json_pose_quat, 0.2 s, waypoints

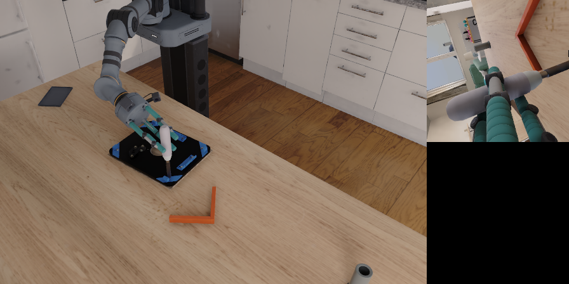R 572 661 923, -1 96 -27, 50 -23 -83, 45. Base. Camera 1112 1354 1651, -56 -53 -64, -68 73 0
{"arm": {"position": [0.572, 0.661, 0.923], "rotation": [0.584, -0.769, -0.210, -0.154], "gripper": 0.045}, "base": [0.000, 0.000, 0.000]}

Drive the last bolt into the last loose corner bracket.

{"arm": {"position": [0.571, 0.660, 0.919], "rotation": [0.583, -0.770, -0.209, -0.154], "gripper": 0.030}}
